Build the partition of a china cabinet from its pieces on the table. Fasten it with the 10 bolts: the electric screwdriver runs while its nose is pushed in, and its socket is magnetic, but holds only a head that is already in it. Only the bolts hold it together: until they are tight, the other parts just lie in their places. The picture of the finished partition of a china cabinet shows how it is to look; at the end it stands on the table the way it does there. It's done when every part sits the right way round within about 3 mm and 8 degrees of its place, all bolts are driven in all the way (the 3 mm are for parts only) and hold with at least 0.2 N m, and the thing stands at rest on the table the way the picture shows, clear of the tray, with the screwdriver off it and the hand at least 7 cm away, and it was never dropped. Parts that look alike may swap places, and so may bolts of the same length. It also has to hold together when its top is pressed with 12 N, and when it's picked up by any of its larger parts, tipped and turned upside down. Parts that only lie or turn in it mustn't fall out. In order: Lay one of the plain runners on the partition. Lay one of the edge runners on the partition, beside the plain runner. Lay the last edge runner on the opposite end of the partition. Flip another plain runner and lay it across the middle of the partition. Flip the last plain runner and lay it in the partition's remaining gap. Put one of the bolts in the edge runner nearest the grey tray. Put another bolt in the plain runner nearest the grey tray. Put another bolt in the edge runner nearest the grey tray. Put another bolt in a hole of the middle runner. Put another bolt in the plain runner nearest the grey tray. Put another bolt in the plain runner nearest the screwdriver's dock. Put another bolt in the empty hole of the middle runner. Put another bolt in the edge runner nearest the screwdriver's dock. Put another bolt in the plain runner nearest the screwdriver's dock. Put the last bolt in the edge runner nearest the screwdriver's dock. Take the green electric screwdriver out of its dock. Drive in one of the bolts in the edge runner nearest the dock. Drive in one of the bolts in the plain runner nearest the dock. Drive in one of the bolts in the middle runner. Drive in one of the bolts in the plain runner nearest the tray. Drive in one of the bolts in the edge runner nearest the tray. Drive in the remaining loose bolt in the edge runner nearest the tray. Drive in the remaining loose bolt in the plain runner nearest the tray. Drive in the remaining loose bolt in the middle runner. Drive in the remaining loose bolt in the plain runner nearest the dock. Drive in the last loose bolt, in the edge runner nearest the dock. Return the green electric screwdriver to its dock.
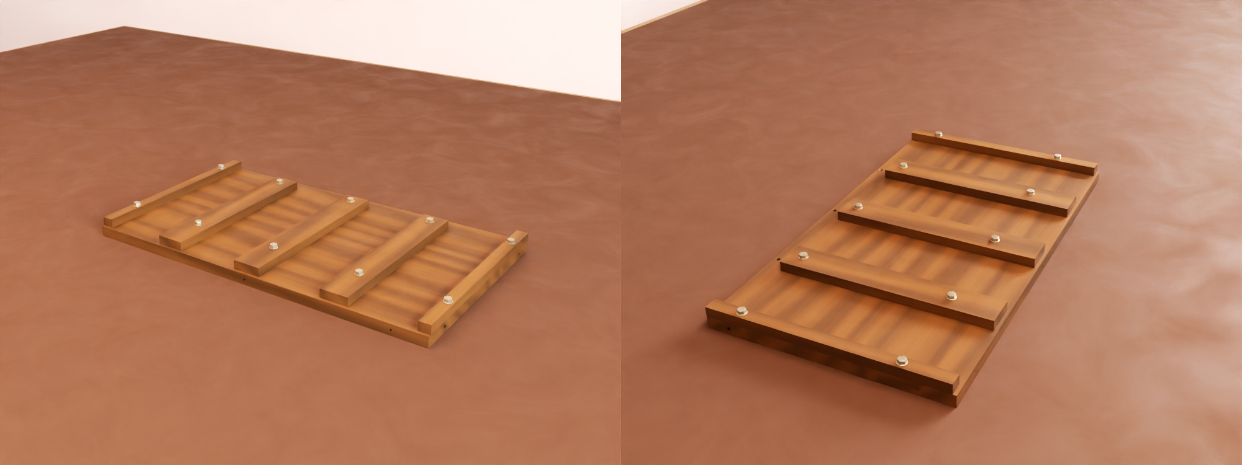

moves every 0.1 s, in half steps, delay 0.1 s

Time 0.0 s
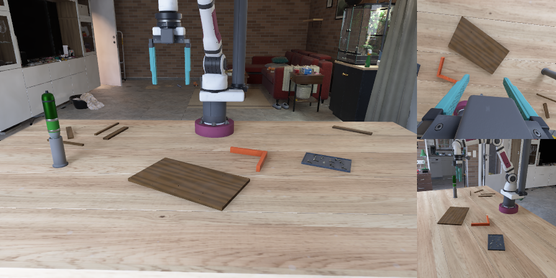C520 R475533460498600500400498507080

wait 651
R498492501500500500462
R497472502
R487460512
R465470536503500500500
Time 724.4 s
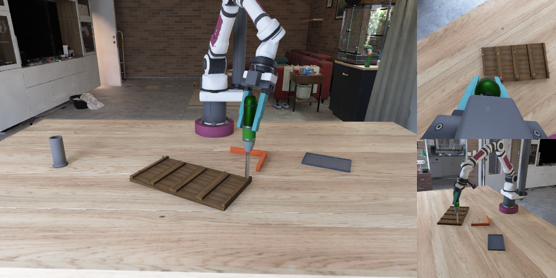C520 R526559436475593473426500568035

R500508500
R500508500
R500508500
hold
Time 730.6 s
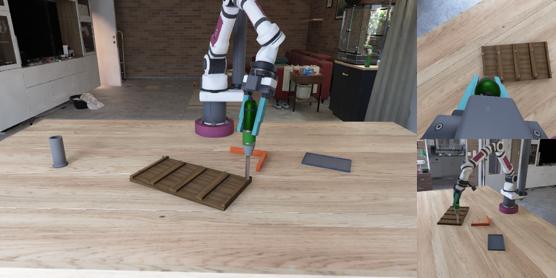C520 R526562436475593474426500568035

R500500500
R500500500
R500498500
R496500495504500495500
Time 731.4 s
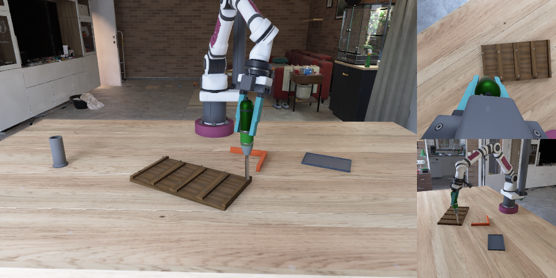C520 R524561433483597483426499567034

R475508474517502482500
R474510472515502484500
R476510471516500485500
R478510471515500486500
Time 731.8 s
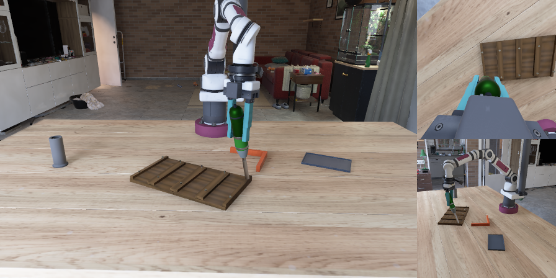C520 R519563428497600499426498568035

R480510473515500486500
R488502481509500488500
R496494491
R499486498497500502500
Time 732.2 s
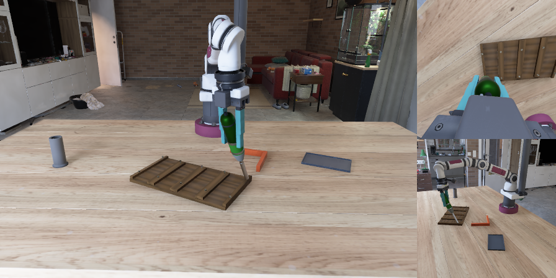C520 R515564423506599509426499568035

R501486502495500506500
R501488502
hold
R500496500
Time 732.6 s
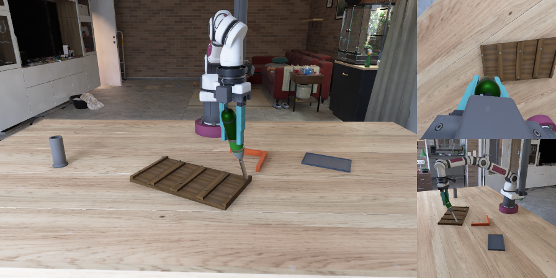C520 R515562423503600506426498568035

hold
hold
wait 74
R498488504500502503500
R496476511499506508500
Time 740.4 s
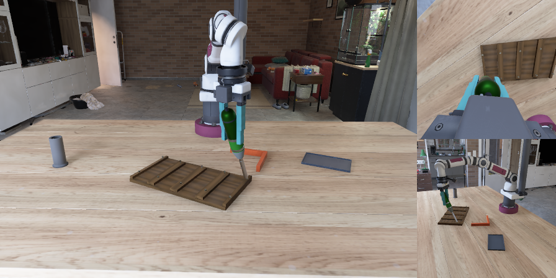C520 R515562423503600506426498568035

R494472519496510515500
R495474526493514520500
R492476536491516524500
R491476544488516524500
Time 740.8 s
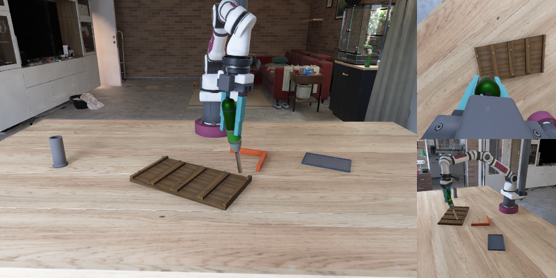C520 R514557428491600502433493574035

R490480550484516522500
R488484551483514518500
R488490547485512514500
R488492541486512511500
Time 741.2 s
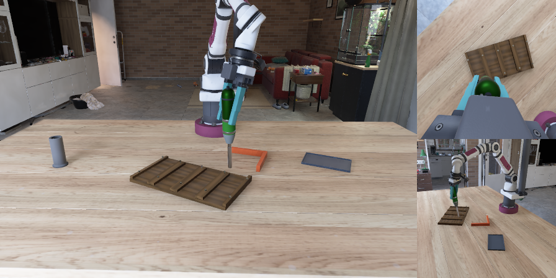C520 R511554438476596490443494582035

R489496536488510507500
R489502528490508503500
R492510519494506502500
R496514511
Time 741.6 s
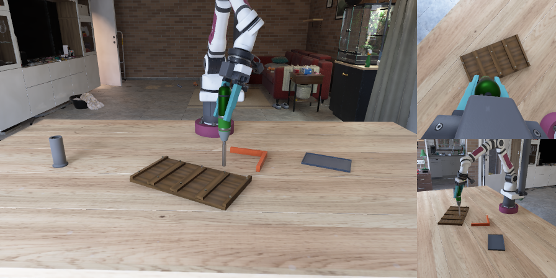C520 R509554445471594483449500586035

R498510504
R500504500500500500500
hold
hold
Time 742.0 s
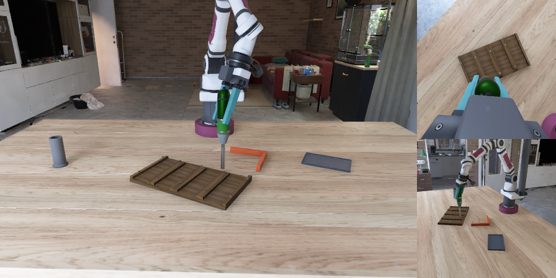C520 R509557445470594483449499586035

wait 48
R504500502
R509504506
R508508504
R506510501
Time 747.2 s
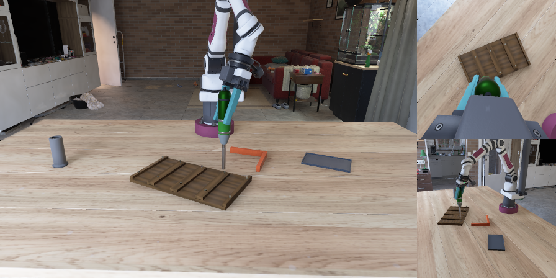C520 R509557446470594483449499586035

R503508500
R501506502
R501504502
R500506500500500500500
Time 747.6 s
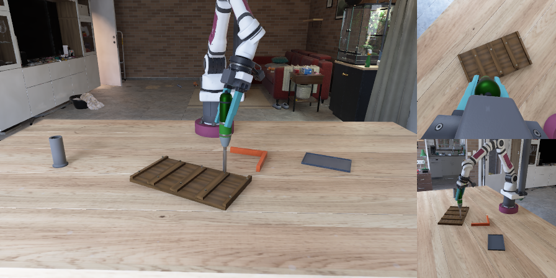C520 R510559446470594483449500586035

R500508500
R498508501
R498510501
hold
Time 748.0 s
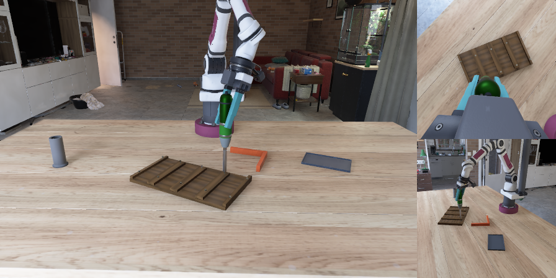C520 R510560446470594482449500586035

R500506500
hold
R500506500
hold
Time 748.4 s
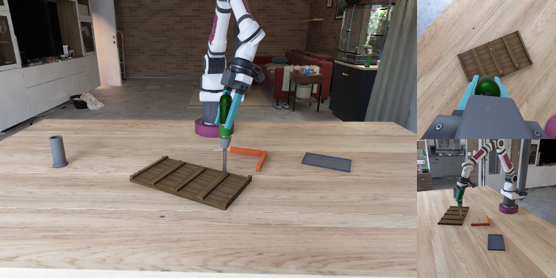C520 R510560446470594482449500586035

R500506500
hold
hold
hold
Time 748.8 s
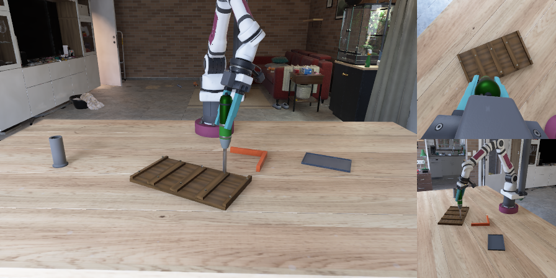C520 R510560446470594482449500586035

R498506501
hold
hold
R500506500500500500500
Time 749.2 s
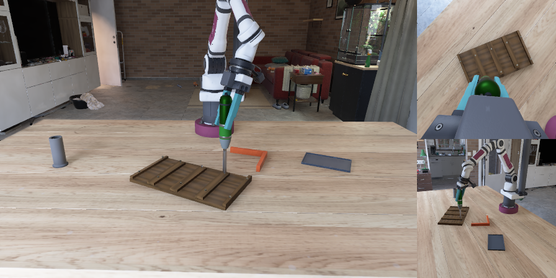C520 R510561446470594482449500586035

hold
hold
hold
R500506500
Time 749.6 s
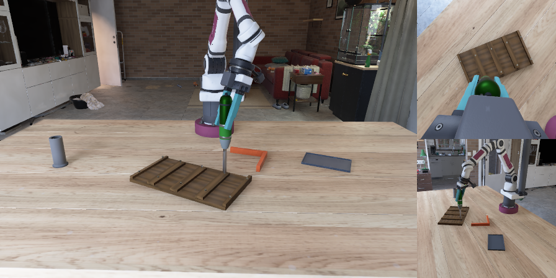C520 R510561446470594482449500586035

hold
hold
R500506500
hold
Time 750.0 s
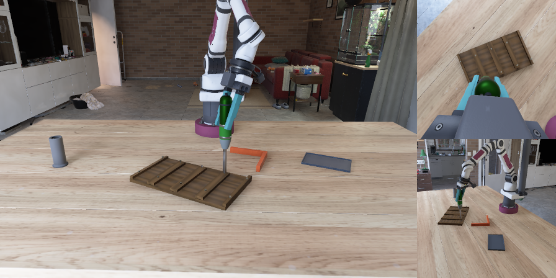C520 R510561446470594482449500586035

hold
hold
R502506499
hold
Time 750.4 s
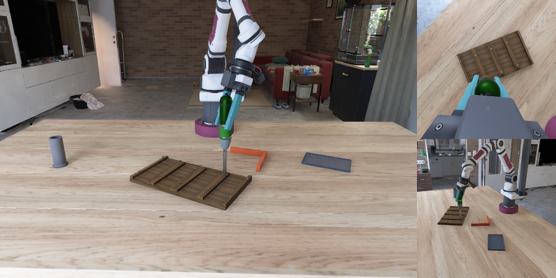C520 R510561446470594482449500586035

hold
R500506500
hold
R500506500
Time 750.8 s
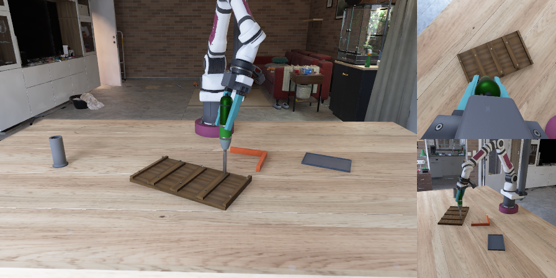C520 R510561446469593482449499586035

hold
R500506500
hold
hold
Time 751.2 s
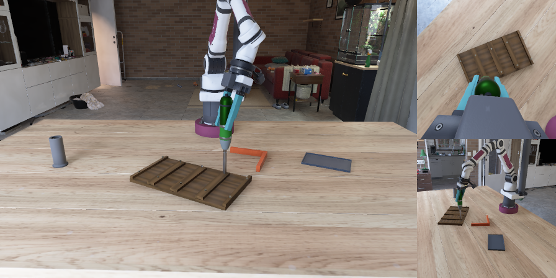C520 R510561446469594482449500586035

hold
R499506498
hold
hold
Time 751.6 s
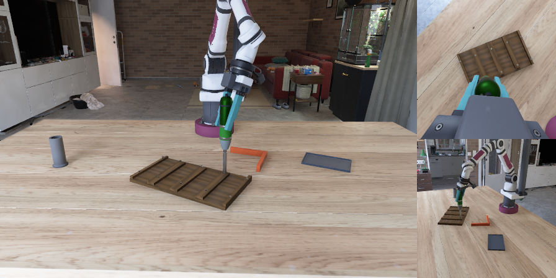C520 R510561446469594482449499586035

R500506500
hold
hold
R500506500
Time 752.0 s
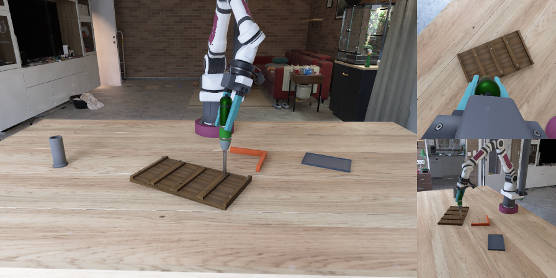C520 R510562446470594482449500586035

hold
hold
hold
hold
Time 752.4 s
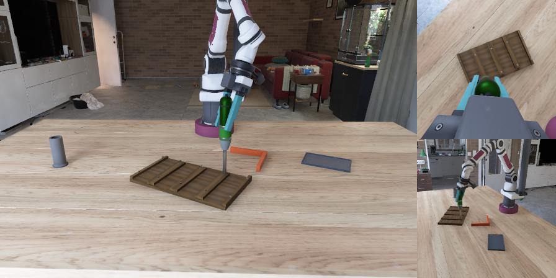C520 R510562446470594482449500586035

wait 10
R500504500
R500500500
R500498500
R500498500
R495498496502500493500
